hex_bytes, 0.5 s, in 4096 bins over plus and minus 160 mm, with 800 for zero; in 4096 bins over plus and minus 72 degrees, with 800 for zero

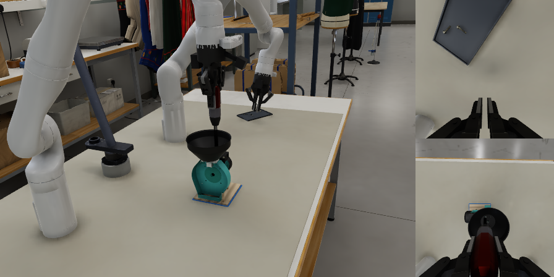R 1 284 938, 1 100 1, -40 1 -92, 30. L 189 512 1532, -23 96 -17, 90 14 -41, 8. Camera 605, -2 39 92, 100 6 0

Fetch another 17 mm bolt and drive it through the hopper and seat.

800801800800800800FFBB646B87FE7348B14B1E4F
